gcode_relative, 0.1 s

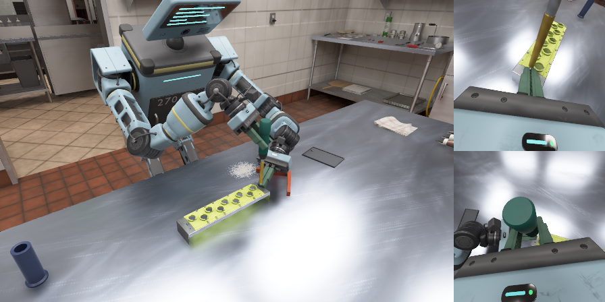R 660 7 217, 63 36 -69, 49 -87 0, 29. L 652 17 56, 31 -83 -46, -94 -35 0, 2. Base. Camera 1175 -518 601, -70 52 -49, 60 80 0

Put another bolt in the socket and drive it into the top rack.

T1 G91 G1 X-0.4 Y0.6 Z-0.9 A0.0 B-0.1 C3.5 S0.0
T2 G91 G1 X0.0 Y0.0 Z0.0 A0.0 B0.0 C0.0 S0.0
